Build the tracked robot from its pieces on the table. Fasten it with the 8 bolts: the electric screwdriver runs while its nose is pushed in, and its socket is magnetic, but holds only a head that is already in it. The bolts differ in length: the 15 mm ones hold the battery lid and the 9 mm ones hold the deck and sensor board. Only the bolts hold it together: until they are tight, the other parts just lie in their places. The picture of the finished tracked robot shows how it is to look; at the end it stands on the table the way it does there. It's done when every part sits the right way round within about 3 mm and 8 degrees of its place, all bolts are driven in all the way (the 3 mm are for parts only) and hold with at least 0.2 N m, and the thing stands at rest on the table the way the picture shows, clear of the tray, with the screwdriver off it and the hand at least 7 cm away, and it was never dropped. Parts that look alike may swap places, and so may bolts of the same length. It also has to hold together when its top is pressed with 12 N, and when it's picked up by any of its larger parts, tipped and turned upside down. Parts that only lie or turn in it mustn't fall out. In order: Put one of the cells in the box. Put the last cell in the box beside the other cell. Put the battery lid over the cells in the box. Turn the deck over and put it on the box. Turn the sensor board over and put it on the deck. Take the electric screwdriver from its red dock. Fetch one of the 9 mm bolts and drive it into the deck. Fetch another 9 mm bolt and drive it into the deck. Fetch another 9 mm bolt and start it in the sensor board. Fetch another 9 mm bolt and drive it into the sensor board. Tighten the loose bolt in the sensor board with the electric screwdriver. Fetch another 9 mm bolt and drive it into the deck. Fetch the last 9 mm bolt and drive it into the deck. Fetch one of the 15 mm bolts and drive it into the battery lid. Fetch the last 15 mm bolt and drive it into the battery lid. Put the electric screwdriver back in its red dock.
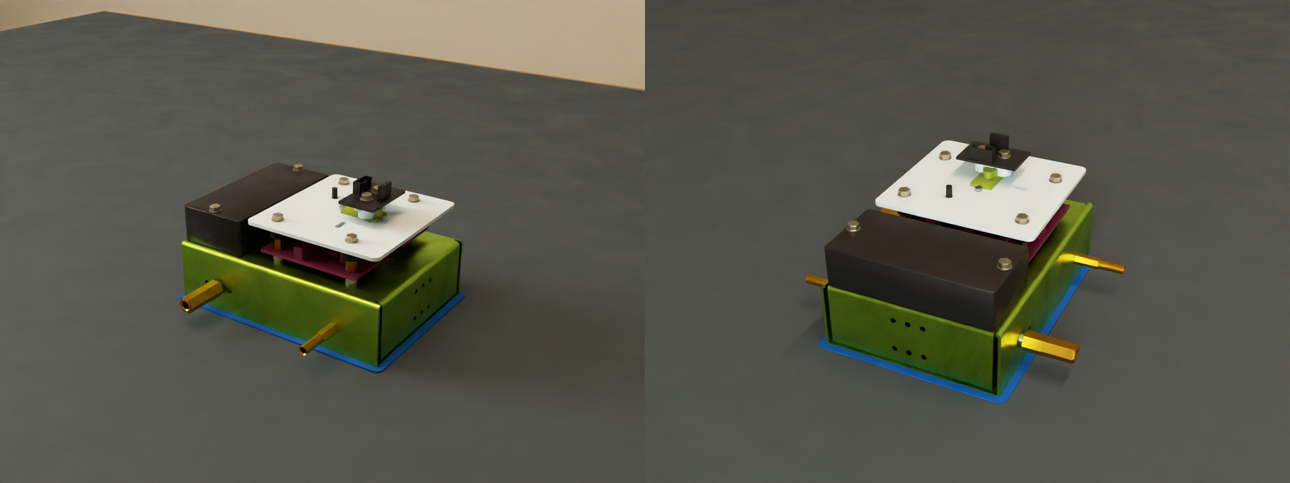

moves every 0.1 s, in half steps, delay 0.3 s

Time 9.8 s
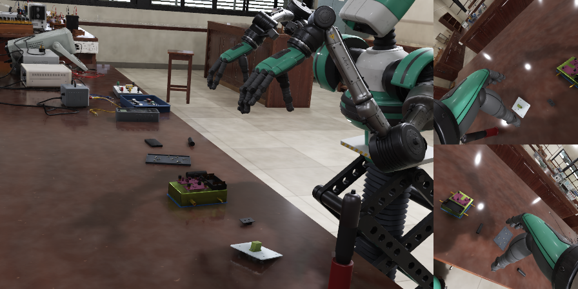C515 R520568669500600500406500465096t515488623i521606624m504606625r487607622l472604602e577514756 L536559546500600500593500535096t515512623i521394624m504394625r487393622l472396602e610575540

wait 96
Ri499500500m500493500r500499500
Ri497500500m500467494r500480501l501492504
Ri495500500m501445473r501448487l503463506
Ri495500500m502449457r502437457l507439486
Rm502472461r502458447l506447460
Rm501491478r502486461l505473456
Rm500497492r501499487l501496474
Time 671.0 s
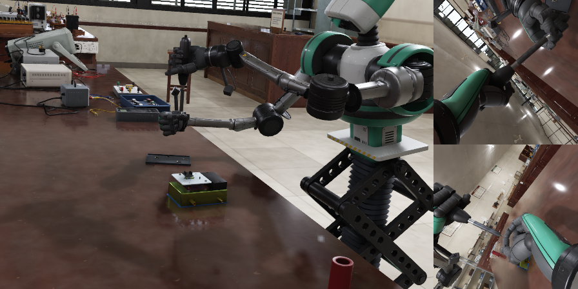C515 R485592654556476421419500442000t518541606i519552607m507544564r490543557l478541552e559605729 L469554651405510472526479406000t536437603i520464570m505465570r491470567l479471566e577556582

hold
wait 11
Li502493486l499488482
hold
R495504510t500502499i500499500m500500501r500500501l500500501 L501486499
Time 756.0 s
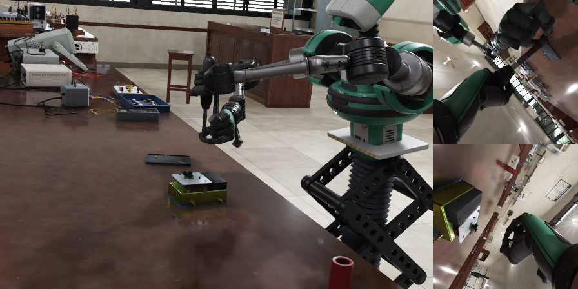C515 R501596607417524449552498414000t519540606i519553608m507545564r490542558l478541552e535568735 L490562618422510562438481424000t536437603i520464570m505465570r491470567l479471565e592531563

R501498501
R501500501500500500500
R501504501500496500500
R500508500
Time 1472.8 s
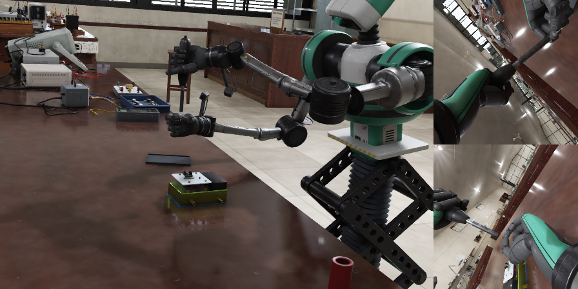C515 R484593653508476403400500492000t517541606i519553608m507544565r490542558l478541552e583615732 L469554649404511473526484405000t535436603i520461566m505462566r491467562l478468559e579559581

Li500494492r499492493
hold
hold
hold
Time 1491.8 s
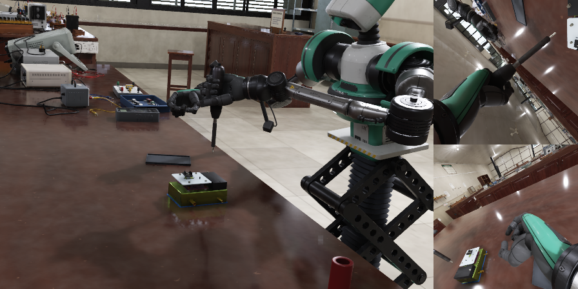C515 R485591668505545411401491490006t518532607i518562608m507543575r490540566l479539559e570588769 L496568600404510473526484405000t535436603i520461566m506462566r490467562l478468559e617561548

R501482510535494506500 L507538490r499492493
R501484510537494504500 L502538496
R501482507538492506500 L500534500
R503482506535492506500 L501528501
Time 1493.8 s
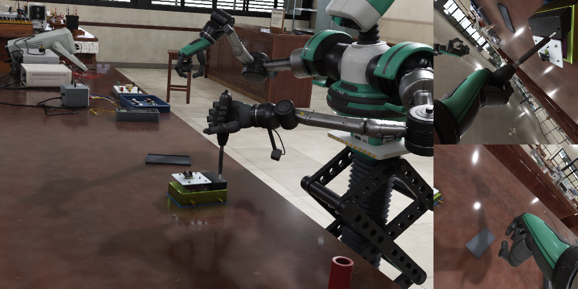C515 R488567691500600500406500465006t518532607i518562608m507543575r490540566l479539559e546563762 L501582592404511473526484405000t535436603i520461566m505463566r491466562l478468559e628565546

R500516500
R500506500 Li500494492
Lr498492493
hold
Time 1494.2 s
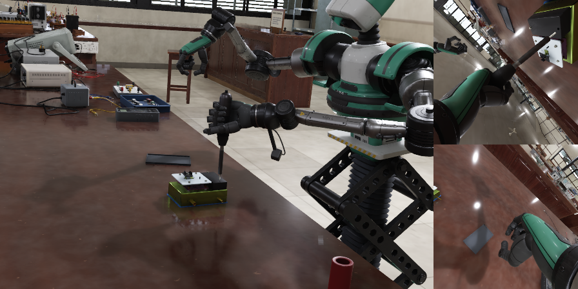C515 R488567695501600500407501464006t518532607i518562608m507543575r490540566l479539559e550561767 L501582592404511473526484405000t535436603i520461566m505462566r491466562l478468559e628565546

hold
hold
hold
Lr499492492
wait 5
Lr500492493
hold
hold
hold
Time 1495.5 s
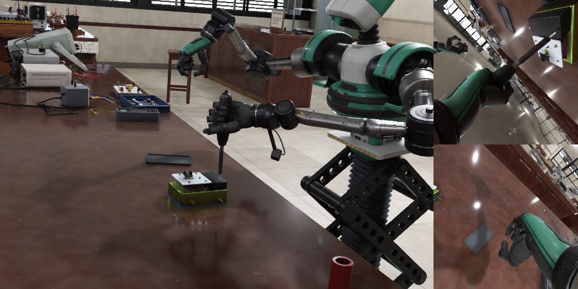C515 R488568695500600500407501465006t518532607i518562608m507543575r490540566l479539559e550562767 L500582592404511473526484405000t535436603i520461566m505462566r490467562l478468559e628565546

hold
hold
hold
hold
hold
Lr499492492
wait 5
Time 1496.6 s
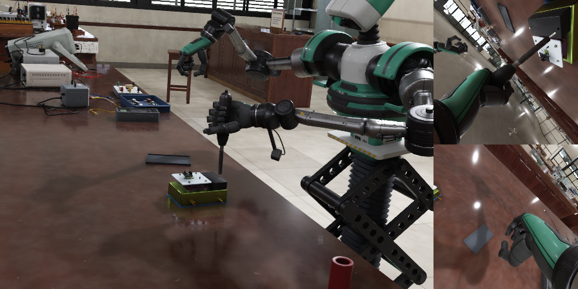C515 R488568695500600500407501465006t518532607i518562608m507543575r490540566l479539559e550562767 L500582592404511473526484405000t535436603i520461566m505462566r491467562l478468559e628565546

hold
Lm500493493
Lr498492493
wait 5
Lr499492493
hold
Lm500492494
hold
Lr500492492l499491488
hold
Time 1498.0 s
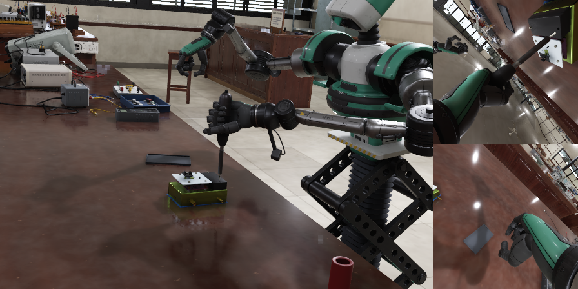C515 R488568695500600500407501465006t518532607i518562608m507543575r490540566l479539559e550562767 L500582592404511473526484405000t535436603i520461566m506462566r491467562l478468559e628565546

hold
Li500494491
hold
Ll500490488
Lr499492493
L501502501
L503506503
L503508503m499492493
L501506501
L500504503
L500504503
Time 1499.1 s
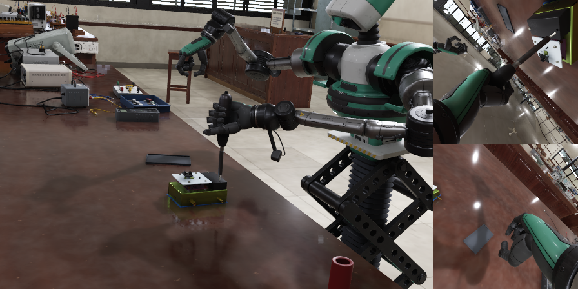C515 R488568695500600500407501465006t518532607i518562608m507543575r490540566l479539559e550562767 L501583592404511473526484405000t535436603i520461566m506462566r491466562l478468559e628566546

L500504500
L500504500i500494492
L501504501m500492494
L501504501
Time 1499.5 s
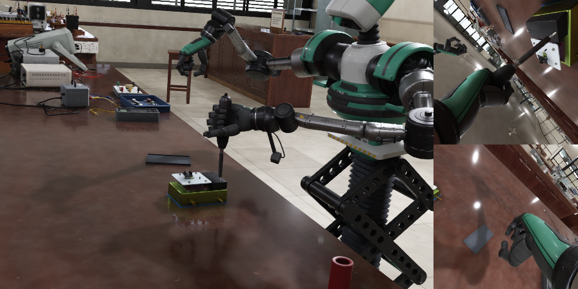C515 R488568695500600500407500465006t518532607i518562608m507543575r490540566l479539559e550562767 L501585592404511473526484405000t535436603i520461566m505462566r491466562l478468559e628567547

L500502500
L500502500r498492493
L501502501
L501504501
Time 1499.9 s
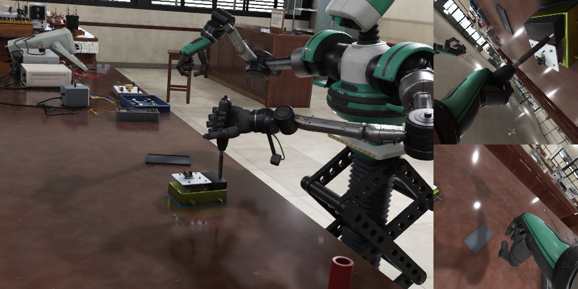C515 R488568695500600500407500465006t518532607i518562608m507543575r490540566l479539559e550562767 L501586592404511473525484405000t535436603i520461566m505462566r491466562l478468559e628568547

L500498500
hold
hold
Lr500492492
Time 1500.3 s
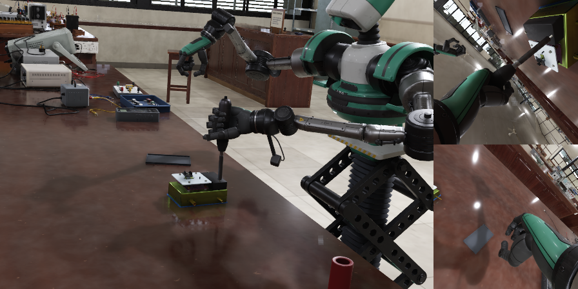C515 R488568695500600500407500465006t518532607i518562608m507543575r490540566l479539559e550562767 L501587593404511473525484405000t535436603i520461566m505462566r490467562l478468559e628568547

Li501494492
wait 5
Lr499492493
hold
hold
L501498501
L503500503
hold
hold
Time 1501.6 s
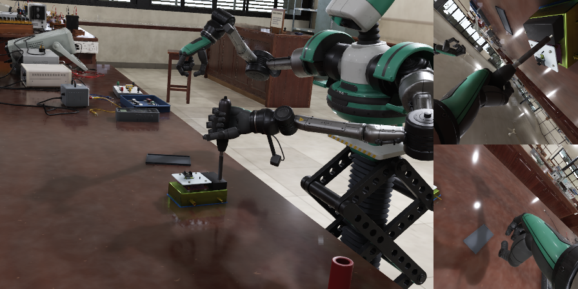C515 R488568695500600500407500465006t518532607i518562608m507543575r490540566l479539559e550562767 L500587592404511473525484405000t535436603i520461566m505462566r491466562l478468559e628568547

hold
L500500503i500493492
L499500501
L499500501
L497500500
L496498498
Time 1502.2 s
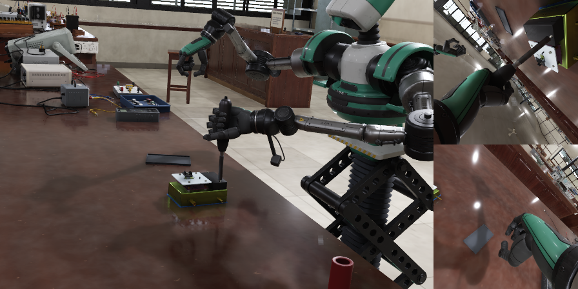C515 R488568695500600500407500465006t518532607i518562608m507543575r490540566l479539559e550562767 L501587593404511473525484405000t535436603i520461566m505462566r491467562l478468559e628568547

hold
L497498497501498501500
L500498497
L500498497
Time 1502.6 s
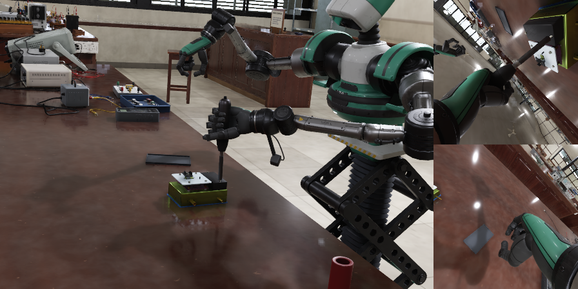C515 R488568695500600500407500465006t518532607i518562608m507543575r490540566l479539559e550562767 L500587593404512473525484405000t535436603i520461566m505462566r491466562l478468559e627568547

L501498499
L501498499
L503500500
hold
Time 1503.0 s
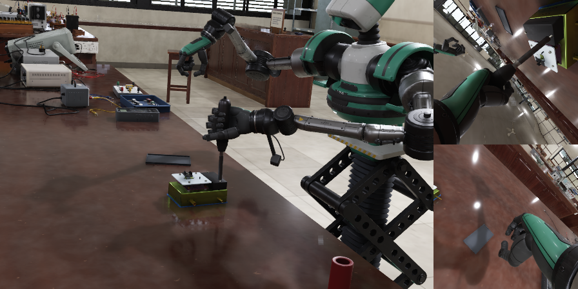C515 R488568695500600500407500465006t518532607i518562608m507543575r490540566l479539559e550562767 L500587592405512472526484405000t535436603i520461566m505462566r491466562l478468559e628568547

L501500501
L500500503
hold
L500498503
